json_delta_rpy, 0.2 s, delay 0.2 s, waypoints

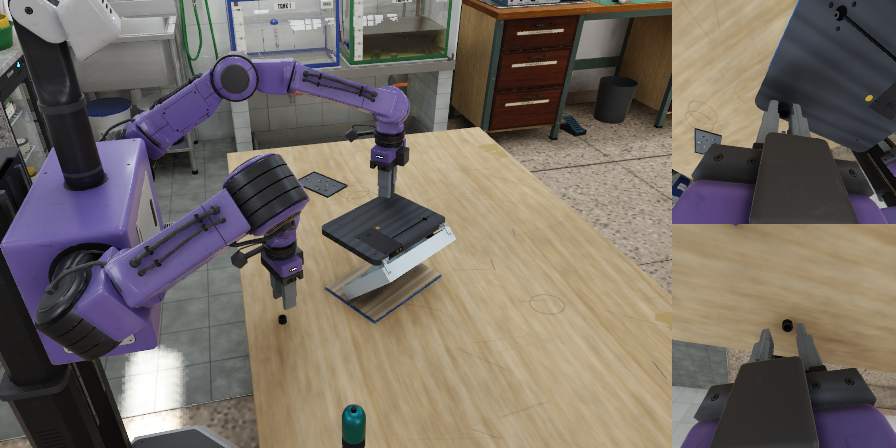R 362 44 63, 0 0 -100, 39 -92 0, 34. L 642 219 198, 0 0 -100, -66 -75 0, 18. Base. Camera 292 -844 827, 17 82 -55, 98 -22 -1

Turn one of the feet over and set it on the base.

{"right": {"position": {"x": -0.1, "y": 0.3, "z": 0.4}, "rotation": {"roll": 0.1, "pitch": -0.1, "yaw": -0.3}}, "left": {"position": {"x": 0.3, "y": -0.6, "z": -6.4}, "rotation": {"roll": -0.5, "pitch": -0.3, "yaw": 0.1}, "grip": 0.13}}
